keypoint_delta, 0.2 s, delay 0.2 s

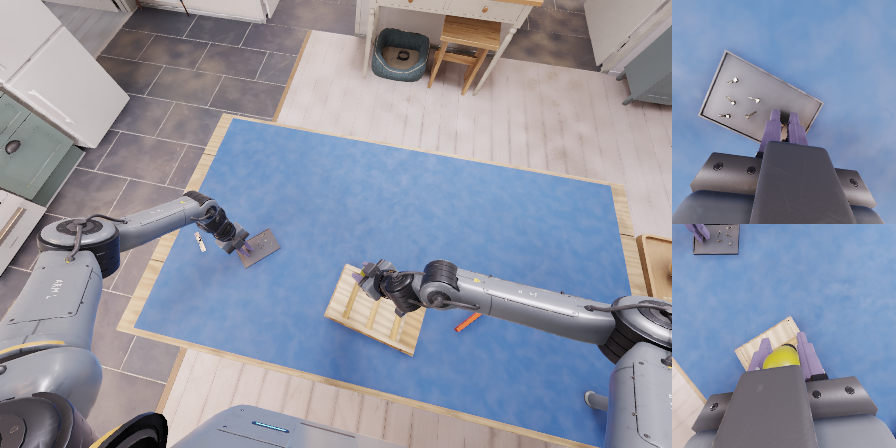R 77 744 137, -36 86 36, 70 -1 71, 36. L -327 912 248, 26 94 -22, -64 0 -77, 13. Base. Camera 931, 0 93 36, 100 0 0

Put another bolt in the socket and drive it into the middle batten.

R500499500526500526475500475 L504486497482506508490506518 B500500500
